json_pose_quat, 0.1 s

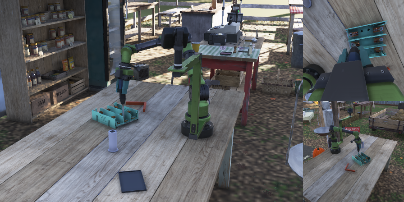R 420 29 188, 8 23 -97, 92 -40 -2, 37. Camera -346 1702 771, 32 -89 -33, -94 -34 1
{"arm": {"position": [0.420, 0.029, 0.188], "rotation": [0.074, -0.831, -0.543, -0.097], "gripper": 0.037}}

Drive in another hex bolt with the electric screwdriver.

{"arm": {"position": [0.420, 0.029, 0.184], "rotation": [0.068, -0.831, -0.544, -0.100], "gripper": 0.028}}
